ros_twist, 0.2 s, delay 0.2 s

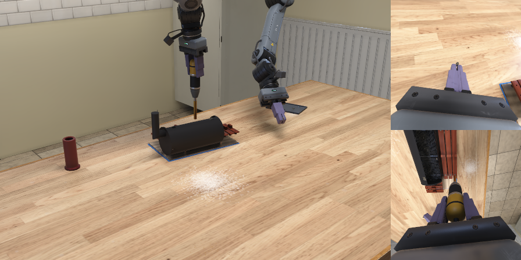R 246 -201 234, 0 12 -99, -100 0 0, 36. L 467 6 71, 73 -32 -61, -42 -91 -1, 2. Base. Camera 1435 -1183 647, -71 59 -38, 64 77 -1

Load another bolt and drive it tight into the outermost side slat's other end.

right_twist: {linear: {x: 0.174, y: 0.145, z: 0.040}, angular: {x: -0.01, y: -0.04, z: -0.44}}
right_gripper: {position: 0.000}
left_twist: {linear: {x: 0.000, y: 0.000, z: 0.000}, angular: {x: 0.00, y: 0.00, z: 0.00}}
left_gripper: {position: 0.000}
cmd_vel: {linear: {x: 0.000, y: 0.000}, angular: {z: 0.00}}
